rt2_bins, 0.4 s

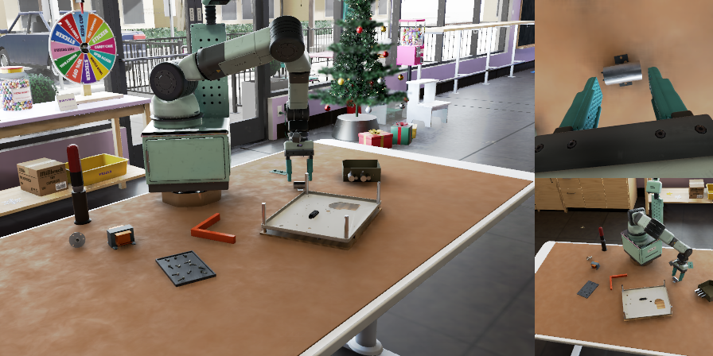R -54 356 36, 26 0 -97, 1 -100 0, 58. Camera 1654 178 572, -95 4 -30, 5 100 -2

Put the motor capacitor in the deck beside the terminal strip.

0 129 128 124 128 128 128 98
